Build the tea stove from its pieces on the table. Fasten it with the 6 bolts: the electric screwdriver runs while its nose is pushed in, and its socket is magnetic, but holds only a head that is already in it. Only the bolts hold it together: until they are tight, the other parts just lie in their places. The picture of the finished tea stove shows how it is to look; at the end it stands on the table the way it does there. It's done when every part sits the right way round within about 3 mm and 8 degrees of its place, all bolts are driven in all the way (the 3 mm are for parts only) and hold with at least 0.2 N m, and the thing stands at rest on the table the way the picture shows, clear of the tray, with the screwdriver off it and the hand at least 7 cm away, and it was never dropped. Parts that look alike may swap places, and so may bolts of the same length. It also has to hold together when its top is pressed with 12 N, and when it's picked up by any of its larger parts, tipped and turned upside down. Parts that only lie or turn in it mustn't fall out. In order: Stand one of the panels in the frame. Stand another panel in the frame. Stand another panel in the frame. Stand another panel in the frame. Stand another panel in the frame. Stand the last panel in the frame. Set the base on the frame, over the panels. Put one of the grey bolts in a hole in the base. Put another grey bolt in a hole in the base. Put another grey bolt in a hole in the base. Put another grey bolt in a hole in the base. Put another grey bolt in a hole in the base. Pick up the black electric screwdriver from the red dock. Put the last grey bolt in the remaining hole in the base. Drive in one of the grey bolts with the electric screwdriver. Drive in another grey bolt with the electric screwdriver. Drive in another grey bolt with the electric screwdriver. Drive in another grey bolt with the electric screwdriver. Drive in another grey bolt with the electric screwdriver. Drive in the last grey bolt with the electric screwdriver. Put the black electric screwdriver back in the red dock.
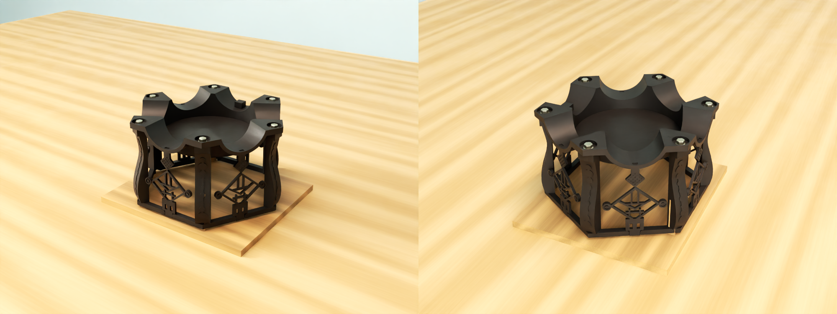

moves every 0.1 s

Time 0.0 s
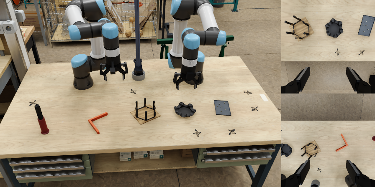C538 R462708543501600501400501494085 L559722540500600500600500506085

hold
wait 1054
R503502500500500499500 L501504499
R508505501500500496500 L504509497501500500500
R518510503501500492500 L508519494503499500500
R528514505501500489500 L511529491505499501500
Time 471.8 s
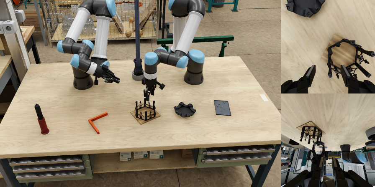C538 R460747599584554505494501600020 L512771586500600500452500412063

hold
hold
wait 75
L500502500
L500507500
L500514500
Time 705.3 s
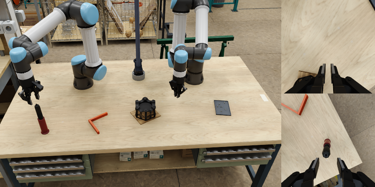C538 R350734533502600500455501411046 L557768585499600500574501432013

L544508498500467499500
L544507498500466499500
L545507498500466499500
L544508498500467499500
L544508498500467499500
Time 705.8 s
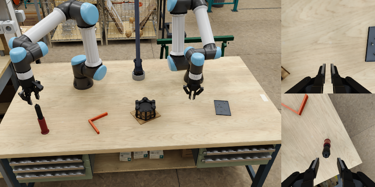C538 R350734533502600500455501411046 L581772584499600500599501490013

L545508500500467499500
L545508499500467499500
L545507497500466499500
L544507497501466499500
L543506498501467499500
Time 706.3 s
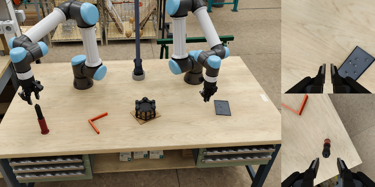C538 R350734533501600500455501411046 L605777583499600500586501551013

L544507498500467499500
L545507497500467499500
L544508497500467499500
L542509498500469499500
L534512498500476499500
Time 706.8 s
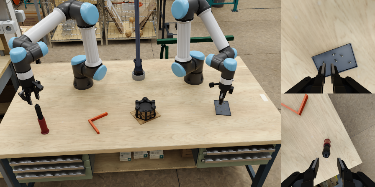C538 R350734533501600500455501411046 L628781582499600500542500591013

L523514498500485499500
L513514499500492499500
L505511499
L501506499500500499500
hold
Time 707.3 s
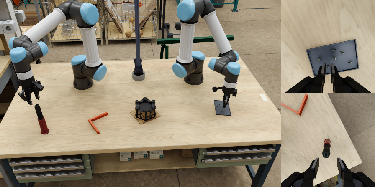C538 R350734533501600500455501411046 L633786582499600500532500595013

hold
hold
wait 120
L500501500500501500500
L500503500500503500500
L501505500500505500500
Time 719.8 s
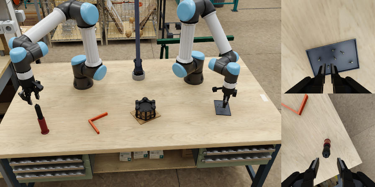C538 R350734533501600500455501411046 L633787582500600500535500593013

L501506500500505500500
L501506501500505500500
L501506501500505500500
L501505500500505500500
L501505500
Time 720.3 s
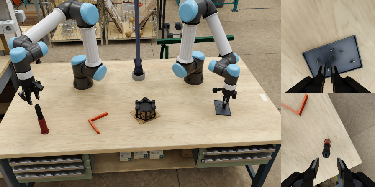C538 R350734533501600500455501411046 L634790582500600500544500590013

L501505501500502500500
L500504501
L500503500
L500502499
L500502500
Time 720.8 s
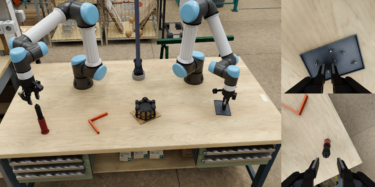C538 R350734533501600500455501411046 L634792582500600500545500589013

L500502500
L500502500
L500502500
L500502500
L500503500
L500500500
hold
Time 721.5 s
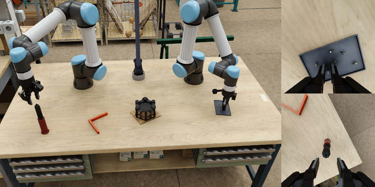C538 R350734533501600500455501411046 L634793582500600500545500589013

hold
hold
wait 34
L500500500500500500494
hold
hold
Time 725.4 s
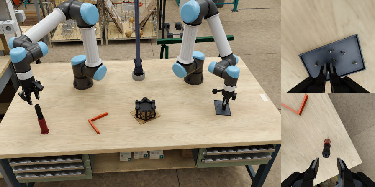C538 R350734533501600500455501411046 L634793582500600500545500589006

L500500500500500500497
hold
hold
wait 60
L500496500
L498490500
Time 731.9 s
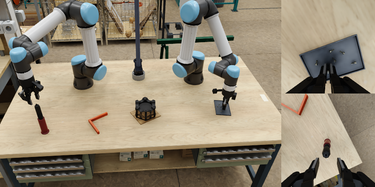C538 R350734533501600500455501411046 L634792582500600500545500589006

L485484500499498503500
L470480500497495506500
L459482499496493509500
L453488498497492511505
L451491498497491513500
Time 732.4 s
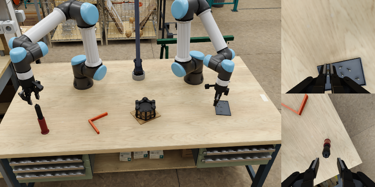C538 R350734533501600500455501411046 L615783581487599494534510594006

L449490500496491514500
L448489501496492514500
L448489501497492514500
L448489501498492515500
L448488500498492515500
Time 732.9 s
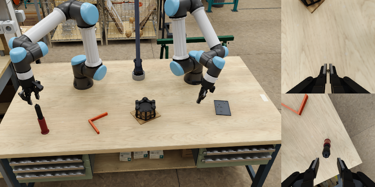C538 R350734533501600500455501411046 L590778582467593486517520596006

L448487499498492515500
L449486499498492515500
L449487499499492515500
L449487499499492515500
L449487498499493515500
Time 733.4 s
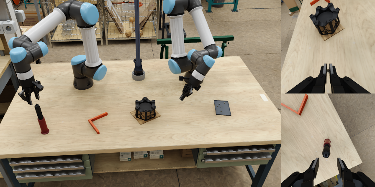C538 R350734533501600500455501411046 L559770581446581477494524597006

L449488499499493515500
L450489500500493516500
L450489500500494516500
L449491499500494516500
L448492499500494516500
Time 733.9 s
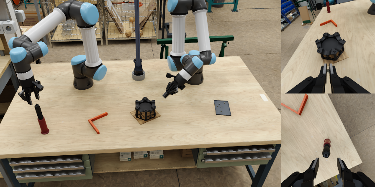C538 R350734533501600500455501411046 L535765580432567470478520595006

L447493500501495517500
L448495500501496517500
L448497500501496517500
L449499501501496517500
L452500501501496517500
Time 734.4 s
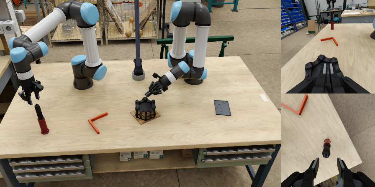C538 R350734533501600500455500411046 L504762580419546464464508593006

L456501501501497516500
L466505501501499512500
L477512501501499508500
L487514501
L494512501500500502500
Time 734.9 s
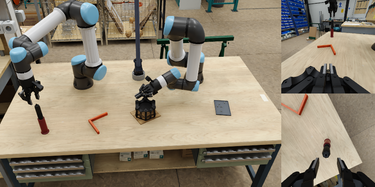C538 R350734533501600500455501411046 L491766581414535463460501592006

L499508500
hold
hold
hold
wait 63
L500501500
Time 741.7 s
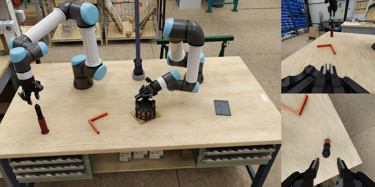C538 R350734533501600500455501411046 L491768580414534463461501592006

L499503500
L499504500
L500503500
L501503500
hold
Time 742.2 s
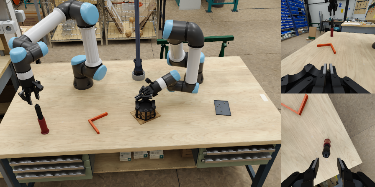C538 R350734533501600500455501411046 L491769581414534463460501592006

L500502500
L500502500
hold
L499501499
hold
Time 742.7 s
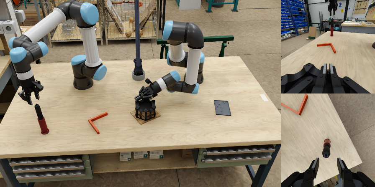C538 R350734533501600500455501411046 L490770580414534463461501592006

L500500500
L501500500
L501500501
hold
L500501501
hold
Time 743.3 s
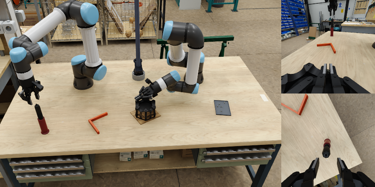C538 R350734533501600500455501411046 L491771581414534463460501592006

hold
L500500500
L500500499
hold
hold
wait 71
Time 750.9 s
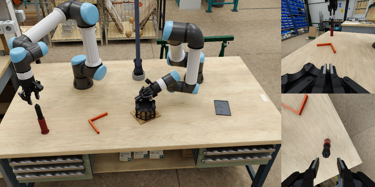C538 R350734533501600500455501411046 L491771580414534463461501592006

L500501500500500500515
L500501500500500500507
L500500500
hold
L500498500
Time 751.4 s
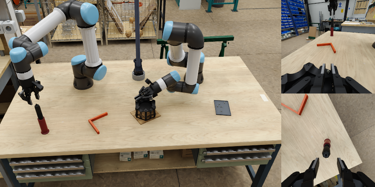C538 R350734533501600500455501411046 L491771580414534463461501592013

L500494500
L503488500499500499500
L511483501496502496500
L521481502492505491500
L535483503486508484500
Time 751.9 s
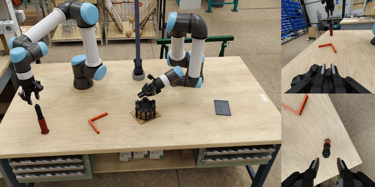C538 R350734533502600500455501411046 L496764581415537463464509593013

L545487504482511479500
L549490505482514477500
L550491506482515477500
L551494506482516476500
L551498506483517476500
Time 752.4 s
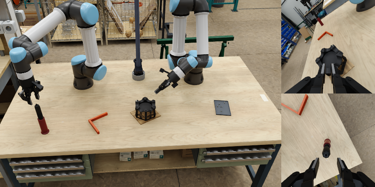C538 R350734533502600500455501411046 L525758583425558468504553585013

L552502506484519476500
L552505506485520476500
L551508506486521477500
L551510506487522477500
L552511506488523478500
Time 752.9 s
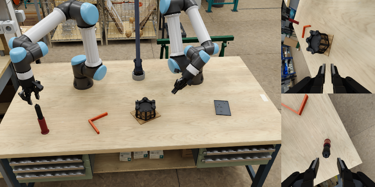C538 R350734533502600500455501411046 L552762587440576474556563554013

L552511505489524479500
L552512505490525479500
L553513505491526479500
L553513506493526480500
L552512506494527481500
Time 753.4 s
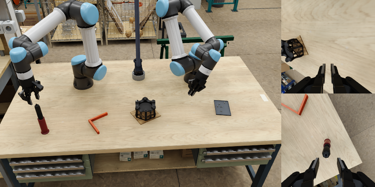C538 R350734533501600500455501411046 L580769590459590483590543508013

L551511506495528482500
L551512506496528482500
L551512505497529482500
L550511505498529483500
L551511505499529484500
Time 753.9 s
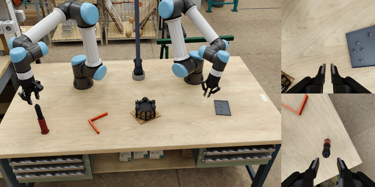C538 R350734533501600500455501411046 L607775593480598492588514455013

L551512505500530485500
L549511505502529486500
L545512504503526487500
L533515503502518490500
L521517501502511493500
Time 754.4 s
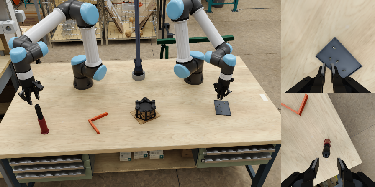C538 R350734533501600500455501411046 L628781595496600499562502422013

L511516500
L505512500500501498500
hold
hold
L500500499
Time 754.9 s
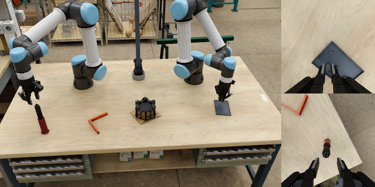C538 R350734533501600500455501411046 L631786596500600500559500419013

hold
hold
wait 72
L500502500
L501507501500499500500
L501512501
